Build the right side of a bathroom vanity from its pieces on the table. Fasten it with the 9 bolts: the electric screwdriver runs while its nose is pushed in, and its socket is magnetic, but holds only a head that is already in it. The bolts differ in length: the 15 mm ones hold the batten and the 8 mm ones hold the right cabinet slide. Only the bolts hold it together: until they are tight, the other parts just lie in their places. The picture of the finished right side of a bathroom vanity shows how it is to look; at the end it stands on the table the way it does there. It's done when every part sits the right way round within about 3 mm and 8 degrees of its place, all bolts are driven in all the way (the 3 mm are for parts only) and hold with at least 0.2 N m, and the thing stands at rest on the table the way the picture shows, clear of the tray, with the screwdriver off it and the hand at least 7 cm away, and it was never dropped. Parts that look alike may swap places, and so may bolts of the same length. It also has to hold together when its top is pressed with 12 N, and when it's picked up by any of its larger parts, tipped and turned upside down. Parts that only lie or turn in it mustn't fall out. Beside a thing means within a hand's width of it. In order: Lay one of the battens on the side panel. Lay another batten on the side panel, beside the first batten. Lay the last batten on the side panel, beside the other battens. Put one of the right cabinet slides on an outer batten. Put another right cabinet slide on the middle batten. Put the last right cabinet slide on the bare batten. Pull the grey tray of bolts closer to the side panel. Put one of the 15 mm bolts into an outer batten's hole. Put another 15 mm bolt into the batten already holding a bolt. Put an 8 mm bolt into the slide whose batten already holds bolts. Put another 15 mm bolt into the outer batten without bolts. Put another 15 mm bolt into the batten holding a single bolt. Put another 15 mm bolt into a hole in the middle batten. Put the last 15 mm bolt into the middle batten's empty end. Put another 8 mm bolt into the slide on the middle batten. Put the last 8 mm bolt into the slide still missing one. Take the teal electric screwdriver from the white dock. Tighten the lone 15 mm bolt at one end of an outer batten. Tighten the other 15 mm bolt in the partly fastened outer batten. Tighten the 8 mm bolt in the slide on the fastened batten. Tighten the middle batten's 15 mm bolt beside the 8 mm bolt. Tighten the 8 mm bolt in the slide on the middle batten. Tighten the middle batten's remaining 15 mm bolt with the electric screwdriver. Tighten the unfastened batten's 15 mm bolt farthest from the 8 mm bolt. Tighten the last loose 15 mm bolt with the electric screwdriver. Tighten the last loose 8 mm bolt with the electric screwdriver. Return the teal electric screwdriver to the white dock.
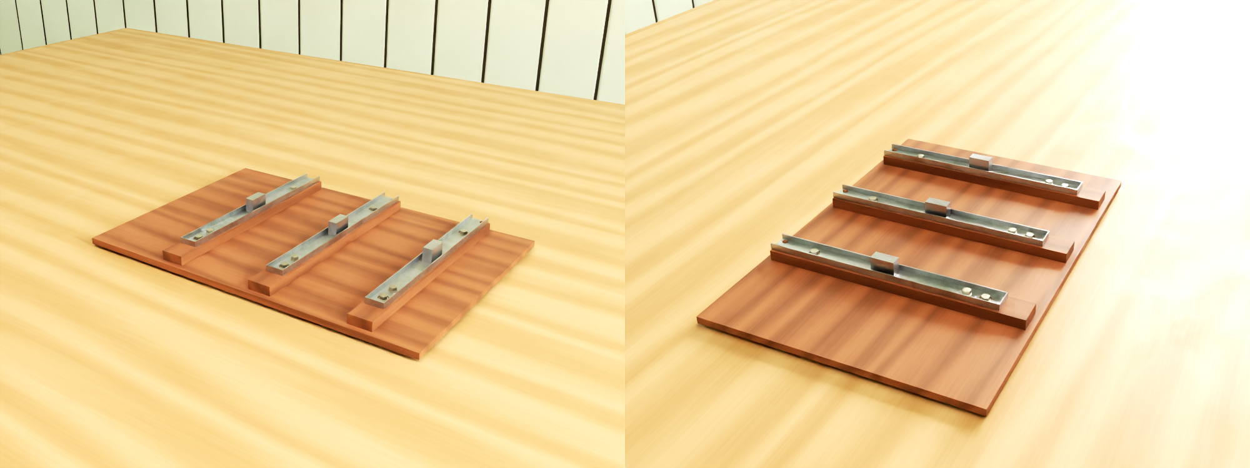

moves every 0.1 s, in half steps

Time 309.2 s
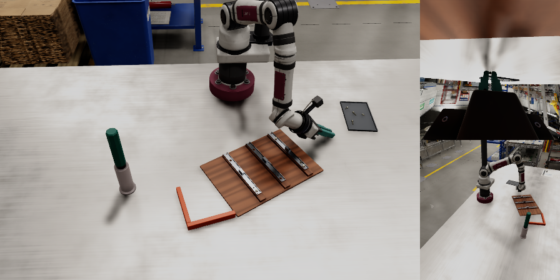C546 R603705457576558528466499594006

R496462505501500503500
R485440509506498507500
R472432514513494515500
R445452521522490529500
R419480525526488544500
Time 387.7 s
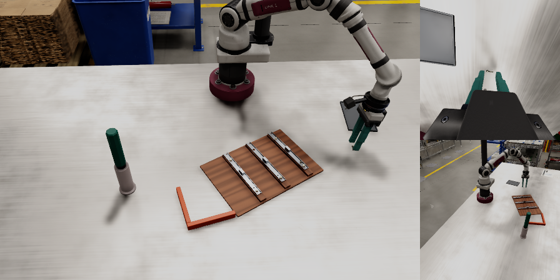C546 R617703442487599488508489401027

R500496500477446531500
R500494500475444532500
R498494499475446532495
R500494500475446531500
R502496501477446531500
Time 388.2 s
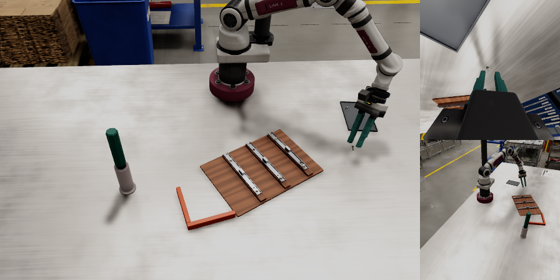C546 R616702442474589461553480418022

R500500500477446531500
R498502499476446533500
R498502499475446531500
R500500500475446531500
R502500501478448530500
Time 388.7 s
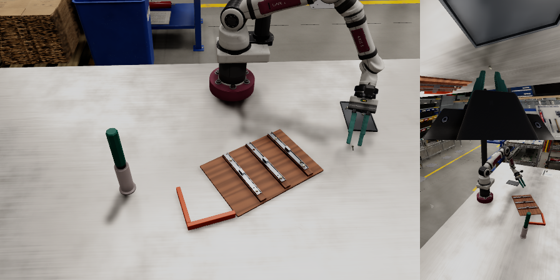C546 R616702442478570432590487458022

R504502502479454528500
R504502502484462521500
R502502501489474515500
R502502501494488508500
hold
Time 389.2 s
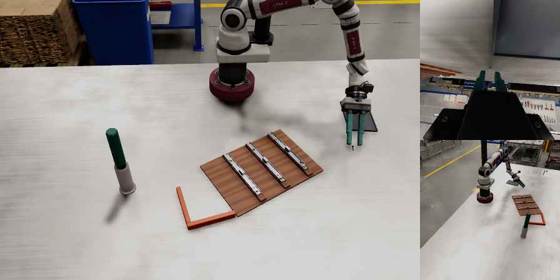C546 R617703442489558419599501486022

R498500499500500500500
hold
hold
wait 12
R500502500
R499508502500502500500
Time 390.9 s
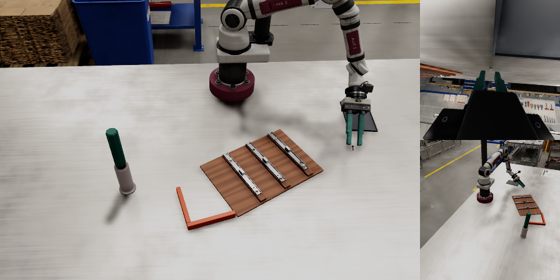C546 R617703442489558420599500486022

R497514501500504500500
R500514500
R500510500
hold
R500504500
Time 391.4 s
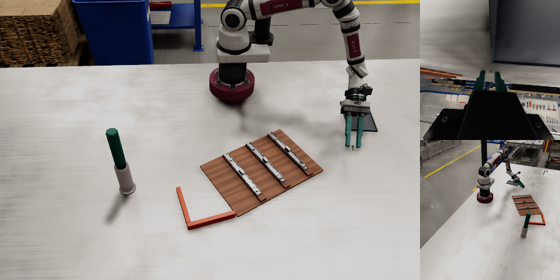C546 R617705442487558419599500485021

hold
hold
hold
hold
hold
hold
hold
R500502500
R500500500500500500479
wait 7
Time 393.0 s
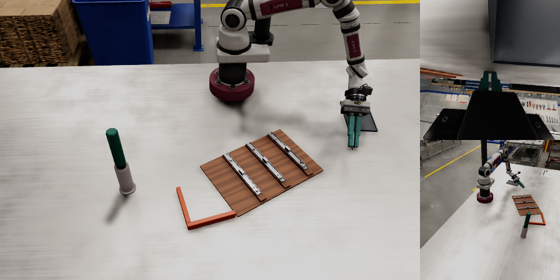C546 R617705442487558419599500485006

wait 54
R500494500
R498476499501502498500
R489458495501510492500
R472450485501526478500
R455456478501540468500
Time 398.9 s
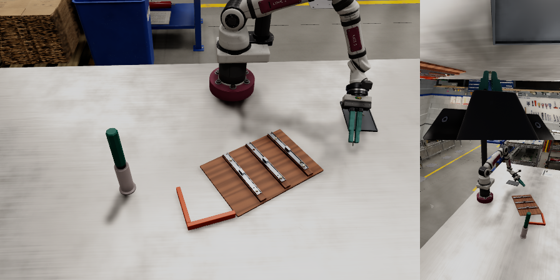C546 R614698441485560421597493477006

R446476474500548461500
R445492476498552460500
R444498477496554459500
R445498480496554459500
R444498484496554461500
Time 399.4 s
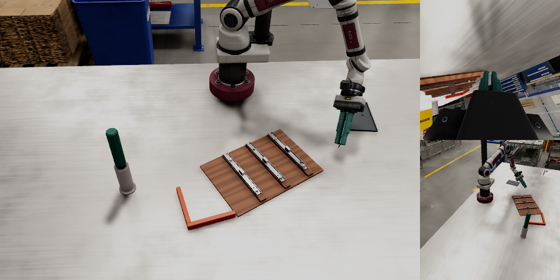C546 R600695435475566429568461439006

R445496486495554463500
R445496486493554462500
R444496488492554464500
R443498490490556463500
R442498492489556465500
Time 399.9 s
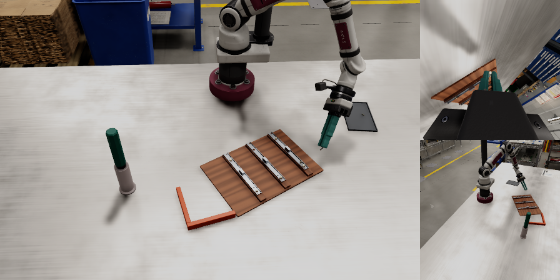C546 R586694432467572439516441421006

R443498494489556466500
R447496496489556466500
R451494498489558466500
R452494499488558468500
R452496499487558470500
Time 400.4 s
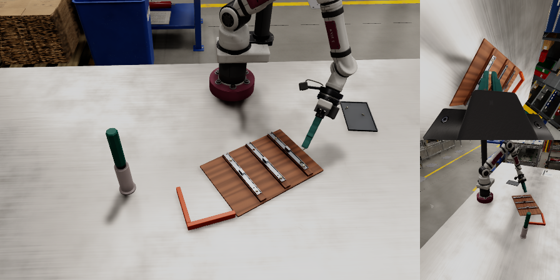C546 R573693431461577450458437435006

R452498500486558472500
R452498505486558472500
R453498507484558471500
R456496506484560473500
R457496507485560476500
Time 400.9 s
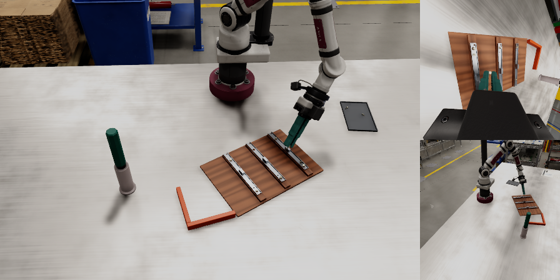C546 R561692432458582460418447477006

R457496507485560476500
R457496509485560476500
R457496509484560477500
R458496510484560477500
R460496511483560479500
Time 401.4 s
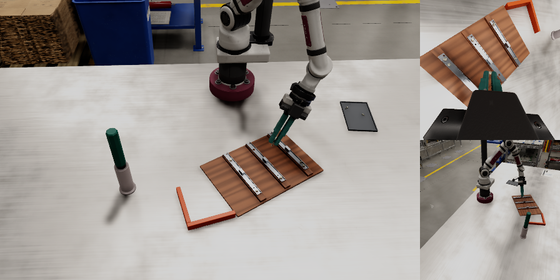C546 R549691434458586471411467531006

R462496512483560479500
R466498513482562481500
R467502514482562481500
R467514514483558484500
R473526512487548485500
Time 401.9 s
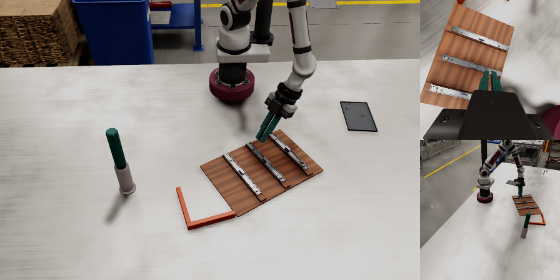C546 R540692437460589479437490577006

R483534510491532491500
R491530505495516496500
R497518501
R500506500
hold
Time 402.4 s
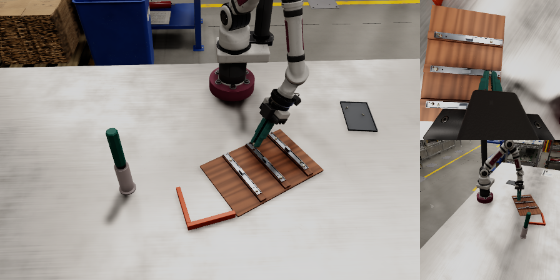C546 R538697438461590482450496586006

hold
hold
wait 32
R504508500
R506514501
R504512500
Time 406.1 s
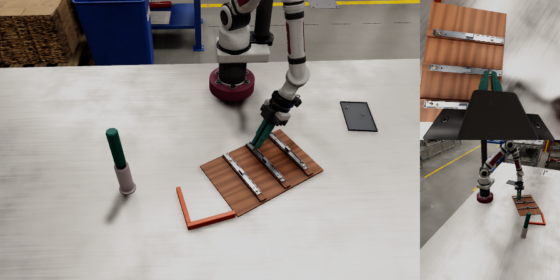C546 R539699438461590482450495586006

R500508500
R500506500
R500506500
hold
hold
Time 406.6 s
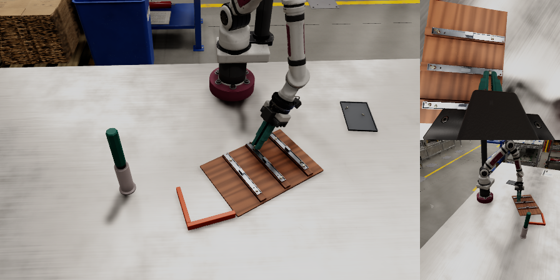C546 R539700438461590482450495586006

hold
hold
hold
hold
hold
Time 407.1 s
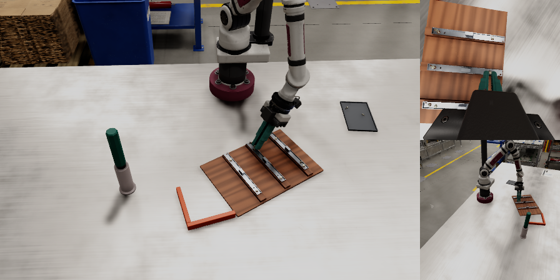C546 R539700438461590482450495586006

hold
hold
hold
hold
R498502499
